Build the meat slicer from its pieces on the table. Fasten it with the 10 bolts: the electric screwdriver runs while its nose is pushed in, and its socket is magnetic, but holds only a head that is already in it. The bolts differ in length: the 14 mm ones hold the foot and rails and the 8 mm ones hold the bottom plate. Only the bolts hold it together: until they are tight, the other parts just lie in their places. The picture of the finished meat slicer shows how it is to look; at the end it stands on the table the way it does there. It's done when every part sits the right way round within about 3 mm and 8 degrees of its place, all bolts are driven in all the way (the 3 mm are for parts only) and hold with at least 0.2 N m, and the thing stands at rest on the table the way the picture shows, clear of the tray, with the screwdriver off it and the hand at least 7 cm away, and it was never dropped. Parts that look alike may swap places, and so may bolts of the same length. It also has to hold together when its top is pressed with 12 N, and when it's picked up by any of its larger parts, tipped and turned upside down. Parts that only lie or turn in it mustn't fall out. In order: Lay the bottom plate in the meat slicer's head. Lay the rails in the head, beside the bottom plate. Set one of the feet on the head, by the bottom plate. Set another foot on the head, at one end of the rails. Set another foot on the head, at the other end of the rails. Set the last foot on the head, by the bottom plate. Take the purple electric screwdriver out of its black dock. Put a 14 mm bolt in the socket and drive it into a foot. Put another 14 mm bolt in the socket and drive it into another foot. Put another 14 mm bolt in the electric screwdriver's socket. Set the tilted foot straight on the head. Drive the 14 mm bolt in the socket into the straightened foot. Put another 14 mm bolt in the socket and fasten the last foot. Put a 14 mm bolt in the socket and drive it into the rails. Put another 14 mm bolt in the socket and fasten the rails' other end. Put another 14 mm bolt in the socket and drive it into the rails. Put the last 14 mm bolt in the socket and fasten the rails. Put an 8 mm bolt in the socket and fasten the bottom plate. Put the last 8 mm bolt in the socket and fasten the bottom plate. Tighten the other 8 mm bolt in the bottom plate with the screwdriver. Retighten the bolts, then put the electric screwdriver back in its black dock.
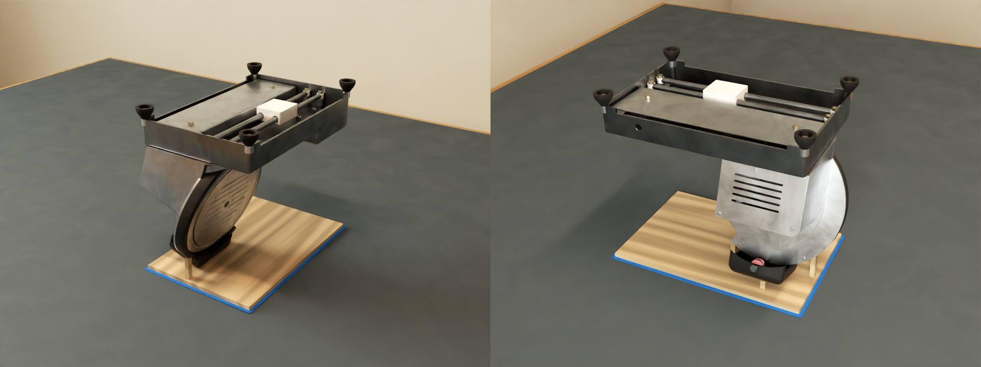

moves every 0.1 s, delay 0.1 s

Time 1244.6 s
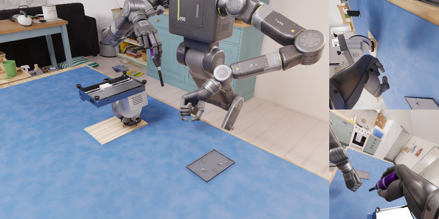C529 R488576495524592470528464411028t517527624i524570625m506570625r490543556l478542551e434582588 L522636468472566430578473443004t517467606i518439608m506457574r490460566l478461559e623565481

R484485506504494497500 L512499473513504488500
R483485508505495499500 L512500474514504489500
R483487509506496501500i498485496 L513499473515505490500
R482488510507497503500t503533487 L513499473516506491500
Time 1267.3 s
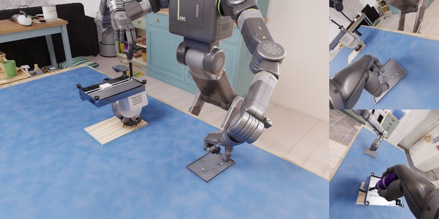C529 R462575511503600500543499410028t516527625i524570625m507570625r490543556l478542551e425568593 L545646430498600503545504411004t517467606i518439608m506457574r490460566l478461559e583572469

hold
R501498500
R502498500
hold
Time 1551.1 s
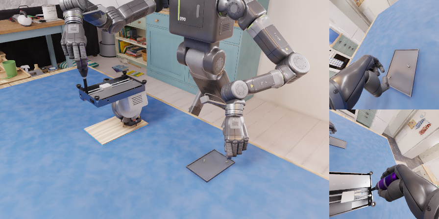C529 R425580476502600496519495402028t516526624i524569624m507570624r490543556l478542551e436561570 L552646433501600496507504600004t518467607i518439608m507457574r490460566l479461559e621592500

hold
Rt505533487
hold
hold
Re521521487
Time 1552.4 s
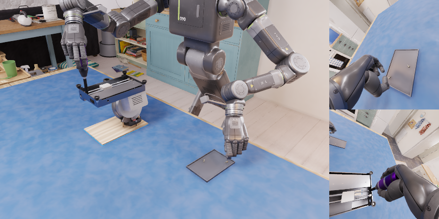C529 R425580476501600496518496402028t516527624i524570625m506569625r490543556l478542551e441565567 L552646433501600496507504600004t518467607i518439608m507457574r490460566l479461559e621592500

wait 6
R498511502
R498509502
R498506502
R499503502
R499498502
R499491502
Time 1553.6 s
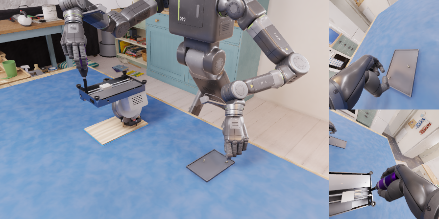C529 R425579476502600496518496402028t516527624i524570625m506570625r490543556l478542551e441565567 L551647433501600496507504600004t518467607i518439608m507457574r490460566l479461559e621592500

R499487502m500484494
R500484501
R501484502
hold
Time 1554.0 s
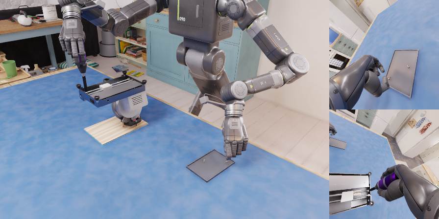C529 R425575476502600497518497402028t516527624i524570625m506570625r490543556l478542551e441562566 L551647433501600496507504600004t518467607i518439608m507457574r490460566l479461559e621592500

hold
hold
hold
hold
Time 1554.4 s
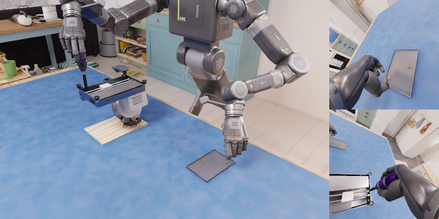C529 R425575476502600497518497402028t516527624i524570625m506570625r490543556l478542551e441561566 L551647433501600496507504600004t518467607i518439608m507457574r490460566l479461559e622592500

hold
Rt503533487
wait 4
Rt504533487
hold
hold
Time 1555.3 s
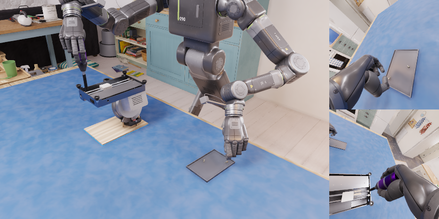C529 R425575476502600497518497402028t517527625i524570625m506570625r490543556l478542551e441561566 L551647433501600496507504600004t518467607i518439608m507457574r490460566l479461559e622592500

hold
hold
hold
Rt502533487
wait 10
Rt501533487
hold
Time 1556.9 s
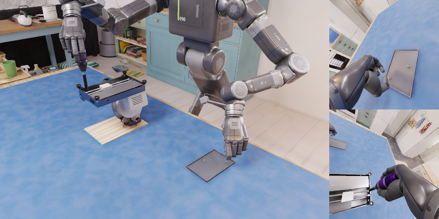C529 R425575476502600497518497402028t518527625i524570625m506569625r490543556l478542551e441561566 L551647433501600496507504600004t518467607i518439608m507457574r490460566l479461559e621592500

hold
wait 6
Ri497484496
hold
hold
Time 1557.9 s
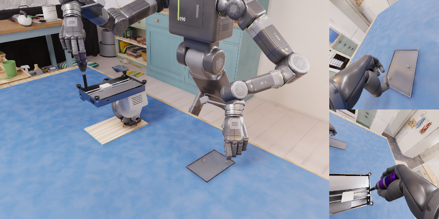C529 R425575476502600497518497402028t517527624i524570625m506570625r490543556l478542551e441561566 L551647433501600496507504600004t518467607i518439608m507457574r490460566l479461559e621592500

Ri498484495
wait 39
Rm500484493
hold
Ri497483495
hold
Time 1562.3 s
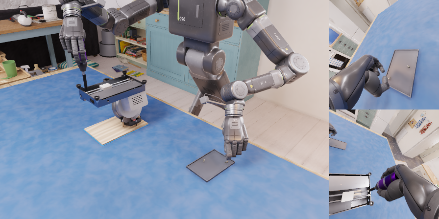C529 R425575476502600497518497402028t517527625i524570625m506570625r490543556l478542551e441561566 L551647433501600496507504600004t518467607i518439608m507457574r490460566l479461559e621592500

hold
Ri498484495
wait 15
Rt501532487
hold
hold
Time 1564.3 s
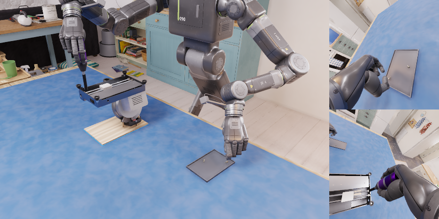C529 R425575476502600497518497402028t517527625i523570625m506569625r490543556l478542551e441561566 L551647433501600496507504600004t518467607i518439608m507457574r490460566l479461559e621592500

hold
L500500501
L500503501
L500507501
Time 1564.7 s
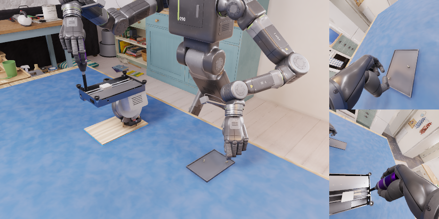C529 R425575476502600497518497402028t516527624i523570625m506570625r490543556l478542551e441561566 L551647433501600496507504600004t518467607i518439608m507457574r490460566l479461559e621592501

L500511502
L500512502500500500500
L500512502
L501510501
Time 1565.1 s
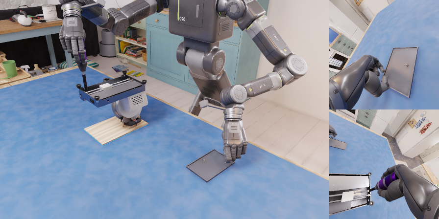C529 R425575476502600497518497402028t516527624i523570625m506570625r490543556l478542551e441561566 L551651433501600496507504600004t518467607i518439608m507457574r490460566l479461559e620594502

L500508502
L500506502
L500504502
L501502501
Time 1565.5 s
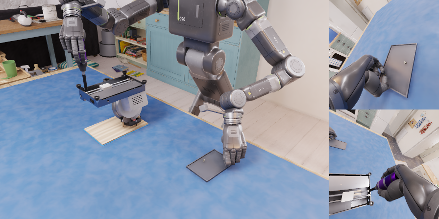C529 R425575476502600497518497402028t516527624i523570625m506570625r490543556l478542551e441561566 L551655433501600496507504600004t518467607i518439608m507457574r490460566l479461559e619596503

L501501500
L501502501
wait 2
R500497501
Lt500497499i500502500r500500499
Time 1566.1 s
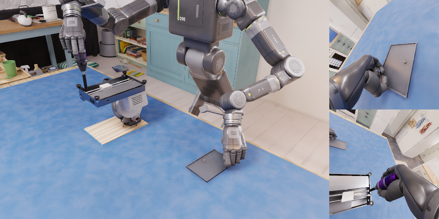C529 R425575476502600497518497402028t516527624i523570625m506570625r490543556l478542551e441561566 L551656433501600496507504600003t518467606i518440607m507457574r490460566l479461559e619596503

Lt500495498i500504499m500500497r500500497l500500498
Lt501494497i501505498l501500497
Lm500500497r500500497
Lt500497499m500500497r500500497l501499497
L500501502t500498500i500502500m500500497r500500497
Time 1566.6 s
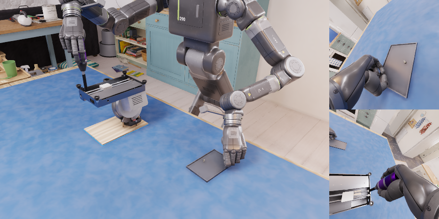C529 R425574476502600497518497402028t516527624i523570625m506570625r490543556l478542551e441561566 L551656433501600496507504600000t518462604i519444606m507457571r490460563l479461557e619596503

L500501502i500502500m500500497r500500497l500500498
Lt500500501i500501501m500500497r500500497l500500498
Lt500498500i500503500m500500497l500500498
Lt500499500i500502500m500500497r500499497l500499498
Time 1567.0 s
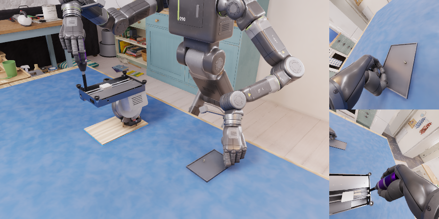C529 R425574476502600497518497402028t516527624i523570625m506570625r490543556l478542551e441561566 L551656433501600496507504600000t518460604i519445606m507457567r490460560l479460554e619596503

Lt500498499i501503499
Lt500497499i501504499m500499498l500499499
Lr500499499l500499499
Lm500499499
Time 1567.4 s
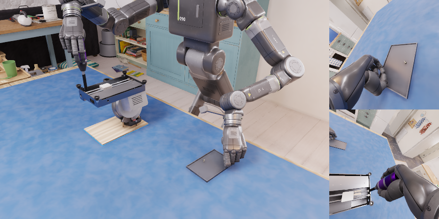C529 R425574476502600497518497402028t516527624i523570625m506570625r490543556l478542551e441561566 L551656433501600495507505600000t518460605i519445606m507456564r490459557l479459552e619596503

Lt500496498i500504498r499499499
Lr499499499
hold
Lt501496498
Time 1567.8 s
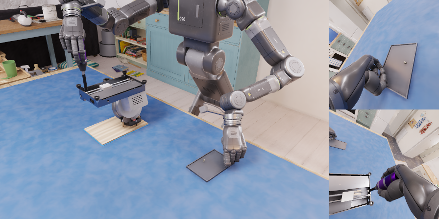C529 R425574476502600497518497402028t516527624i523570625m506570625r490543556l478542551e441561566 L551656433501600495507505600000t517460605i519445607m507455563r490458556l478458551e619596503

hold
hold
Lt501497499i501504499
L501500503t501498499i501503499
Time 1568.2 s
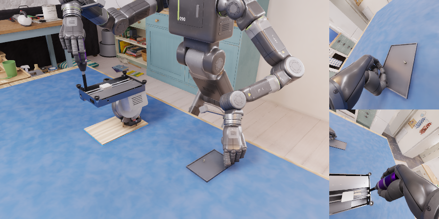C529 R425574476502600497518497402028t516527624i523570625m506570625r490543556l478542551e441561566 L551656433501600495507505600000t518460605i519445607m507455563r490458556l478458551e619596503

L501498503
L500496502m500500501
L500492501t500498499i500502499r500500501l500500501
L500485501m500500502
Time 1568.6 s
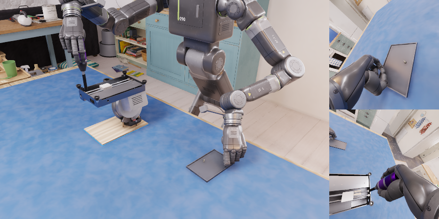C529 R425574476502600497518497402028t516527624i523570625m506570625r490543556l478542551e441561566 L551656433501600496507504600000t518460605i520446607m507455563r490458556l478458551e619596503

L500481502r500500502l500501502
L500482502
L500486501m500500501
L501491501
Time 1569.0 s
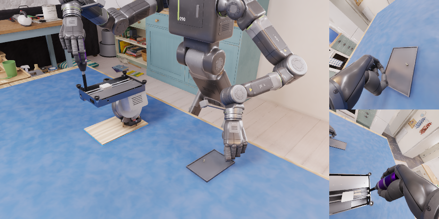C529 R425574476502600497518497402028t516527624i523570625m506570625r490543556l478542551e440561566 L551650433501600496507504600000t518460605i519446607m507455565r490458558l478459553e621594502

hold
Lm500501501r500501501
L500499501l501500501
hold
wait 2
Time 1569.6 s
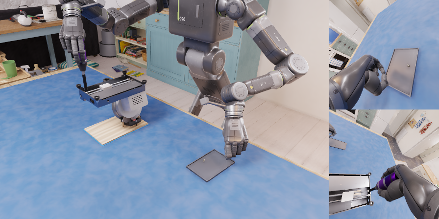C529 R425574476502600497518497402028t516527624i523570625m506570625r490543556l478542551e440561566 L552648433501600496507504600000t518460605i519446607m507456566r490459559l479459554e621593501

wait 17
Lt501498500
hold
hold
hold
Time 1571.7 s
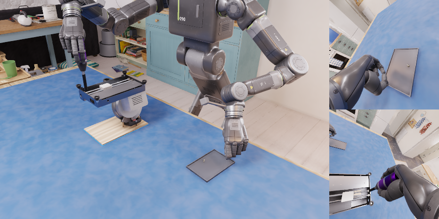C529 R425574476502600497518497402028t516527624i523570625m506570625r490543556l478542551e440561566 L552648433501600496507504600000t518460606i519446607m507456566r490459559l479459554e621593501

R501497502499501501500 L499498502
R505496502496502502500 L496497503498502499500
R510495504491504503500 L492495506496505498500i500502500
R518492506485507505500e497535521 L487493510493509496500
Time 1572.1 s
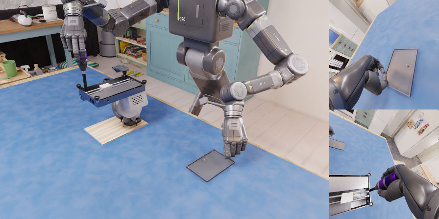C529 R426574476500600494517494402028t516527624i523570625m506570625r490543556l478542551e440563566 L551648434502600495509505599000t518460606i519446607m507456566r490459559l479459554e621593501

R525489508479510507500e492539532 L483490514490512494500t500497498
R533488510473511509500e489538541 L477489518487516493500
R540489512470510508500e492536543 L473487521484519492500
R544490512469506507500 L470487523482522490500
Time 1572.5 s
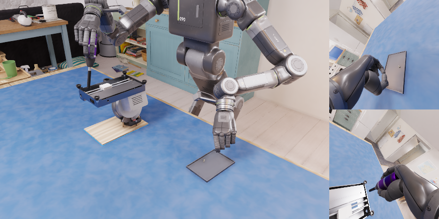C529 R435570478487593465505465406028t516527624i523570625m506569625r490543556l478542551e438577578 L543644438508598479528518594000t518460606i519446608m507456566r490459559l479459554e621594502

R542491510472500504500 L470488524482523489500
R539493509476494502500m500484493 L470489524481525489500e497501498
R534496509482487499500 L471489525480525489500
R530501509489480497500t502533487e491504524 L472489526480526489500
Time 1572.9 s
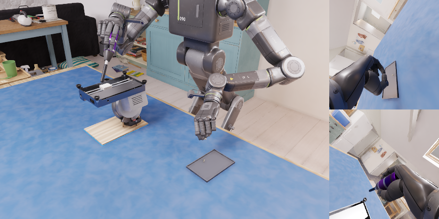C529 R452567480484573434509434425028t516527624i523570625m506569625r490543556l478542551e442593590 L532640447511587452559533573000t518460606i519446608m507456566r490459559l479459554e619595502

R527505508496474495500 L473489528480526488500
R526506507504471495500 L476490528479526488500
R527507505511472495500 L479491529479525488500
R532506504517475497500 L481491532479525488500
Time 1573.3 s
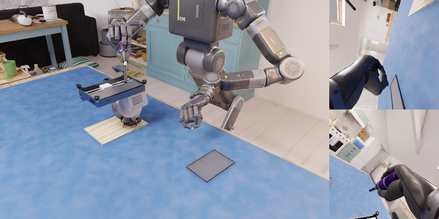C529 R464570483512572431529431433028t516527624i523570625m506569624r490543556l478542551e435590598 L521635456502568427585537537000t518459606i519446608m507456566r490459559l479459554e619595502

R540506504522479499500 L482490535479525488500i500503498
R547504504525487503500 L483489537479524488500e502494495
R552504504527494507500 L484488539479524488500
R555504503528501511500 L485486540479523489500
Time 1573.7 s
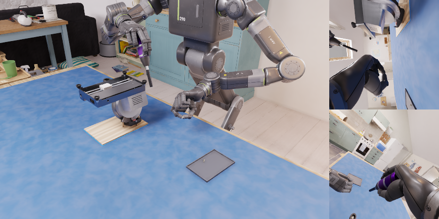C529 R481573485525588460546453425028t516527624i523570625m506569624r490543556l478542551e431578588 L514630469485546412597525496000t518460606i519446608m507456566r490459559l479459554e620594501

R553505503526505513500 L486486539480521490500
R545506502521508513500 L488487534482518491500
R535509503516507510500 L489489529485515493500
R521513502511505506500 L492492521490510495500
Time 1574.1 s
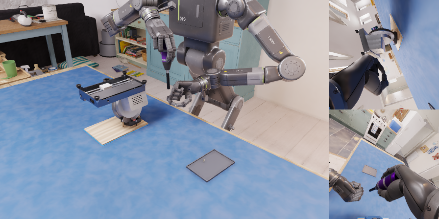C529 R501577487508599491546489412028t516527624i523570625m506569625r490543556l478542551e438564569 L508625483465525410594507465000t518460606i519446608m507456566r490459559l479459554e620593500

R511517502506503503500 L495495513494506497500
R503517502 L497497507497503498500t500498499
R500515502
R499510501
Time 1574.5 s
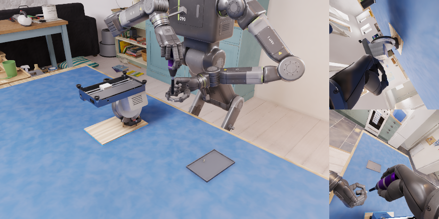C529 R505584487503600499542498409028t516527624i523570625m506569625r490543556l478542551e443563564 L506623488459519411591500458000t518460606i519446608m507456566r490459559l479459554e620593499

R500506501 L500499500
hold
R500499501
hold
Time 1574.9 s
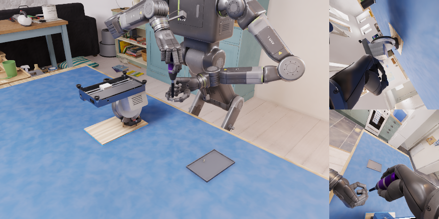C529 R505587487503600499543498410028t516527624i523570625m506569625r490543556l478542551e443565565 L506623488459520411591500458000t518460606i519446608m507456566r490459559l479459554e620592499

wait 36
Rt503532487
hold
hold
hold
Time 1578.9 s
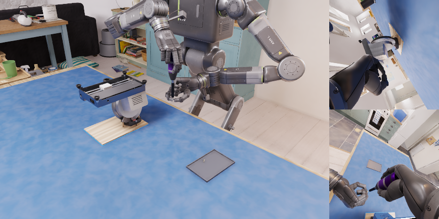C529 R505587487503600499543497410028t516527624i523570625m506569625r490543556l478542551e443565565 L506623488459520411591500458000t518460606i519446608m507456566r490459559l479459554e620592499

hold
R499498502500498500500t502532488
R499499503501494499500
R499500503501491499500
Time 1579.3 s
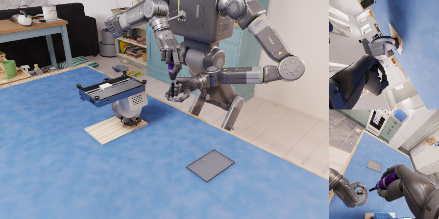C529 R505587488503600499544498410028t517527624i523570625m506569625r490543556l478542551e443565565 L506623488459520411591500458000t518460606i519446608m507456566r490459559l479459554e620592499

R500501504500491499500
R500502504500491500500
R500502503500491500500
R500502502500490500500 L500498501
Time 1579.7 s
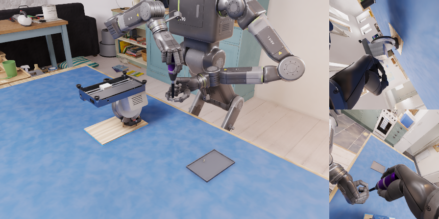C529 R505588489504600500555498417028t516527625i523570625m506569624r490543556l478542551e443566566 L506623488459520411591500458000t518460606i519446608m507456566r490459559l479459554e620592499

R500502501500490500500
R500502501500493500500
R499501502
L499500501
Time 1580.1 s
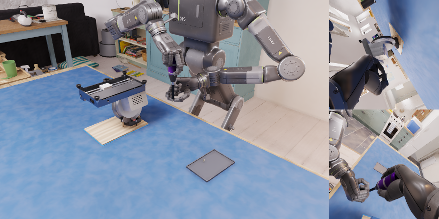C529 R505590489504600501564498423028t516527625i523570625m506569624r490543556l478542551e443566565 L506623488459520411591500458000t518459606i519447607m507456566r490459559l479459554e620592499

R498499501
R500498501i499485496 L500499501
L500498501
hold
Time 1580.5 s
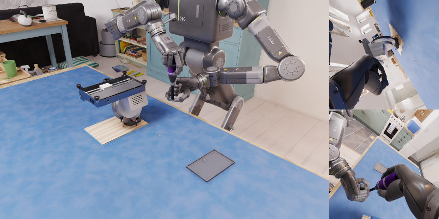C529 R505590489504600501564498423028t516527625i524570625m506569625r490543556l478542551e443567566 L506623488459520411591500458000t518459606i519447607m507456566r490459559l479459554e620592499

hold
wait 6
L500500501
L500502501
L500503501
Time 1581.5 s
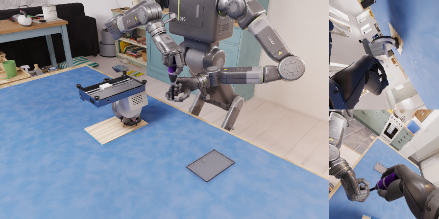C529 R505590489504600501564498423028t516527625i524569625m506569625r490543556l478542551e443567566 L506623488459520411591500458000t518459606i519447607m507456566r490459559l479459554e620592499

L500504501
L500505501
L500505502
L500505502
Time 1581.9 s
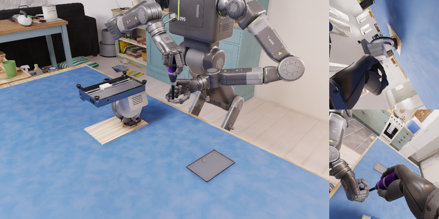C529 R505590489504600501564498423028t516527625i524569625m506569625r490543556l478542551e443567566 L506625488459520411591500458000t518459606i519447607m507456566r490459559l479459554e620593500

L500505504
L501505505
L501503505
hold
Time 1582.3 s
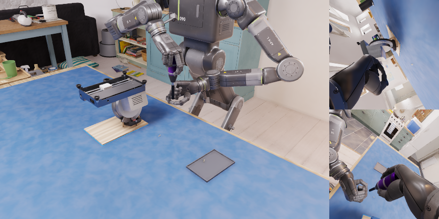C529 R505590489504600501564498423028t516527625i524569625m506569625r490543556l478542551e443567566 L507627489459520411591500458000t518459606i519447607m507456566r490459559l479459554e620594501

hold
L500499501
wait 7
Rt503532487
hold
hold
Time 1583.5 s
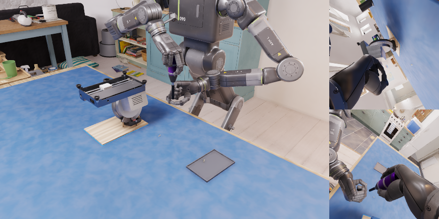C529 R505590489504600501564498423027t517527624i524570625m506569625r490543556l478542551e443567566 L507627489459520411591500458000t518459606i519447607m507456566r490459559l479459554e620594501

hold
Ri498484495
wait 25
Rt502532488
hold
hold
hold
